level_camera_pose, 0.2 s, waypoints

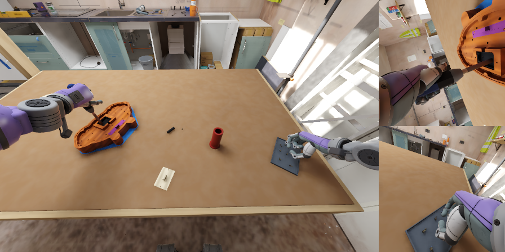R 401 464 259, -29 96 2, 8 1 100, 4, tips 18 33 106, 18 61 107, 7 44 74, -10 40 66. L -451 319 430, -72 34 60, -64 -1 -77, 0, tips 65 -96 79, 22 -41 83, 5 -37 76, -11 -30 62. Base. Head 0 50. Camera 1254, 0 77 64, 100 0 0
R600616315471596502508501600004t500500500i500500500m500500500r500500500 L387580357428534560436499423000t500500500i500500500m500500500r500500500 B500500500 E500500

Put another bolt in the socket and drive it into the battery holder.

R603614316473596510536500593003m500500499r500500499 Lt500500501i500501495m500498496r499496496
